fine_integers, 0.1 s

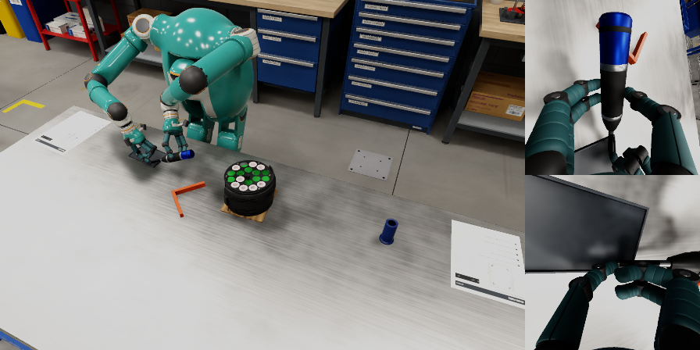R 417 -58 19, -3 32 -95, -10 94 33, 0, tips 0 0 146, 12 11 108, -12 11 109. L 397 81 73, 61 41 -68, 79 -22 57, 28, tips 0 23 145, 12 -22 146, -12 -22 146. Base. Camera 1305 875 1007, -68 -31 -67, -41 91 -1
41653,-5750,1923,1577,-30771,-5164,0,0,-35,14592,1152,1096,10821,-1151,1069,10859,39730,8128,7299,20370,18842,11871,2830,0,2332,14543,1152,-2227,14627,-1151,-2188,14589,0,0,0

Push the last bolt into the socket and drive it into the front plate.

41676,-5818,1956,1575,-30771,-5182,0,0,264,14392,1152,1158,10857,-1151,1052,10892,39708,8038,7374,20382,18841,11864,1325,0,-77,13614,1151,-225,13838,-1151,-153,13868,-4,-9,0
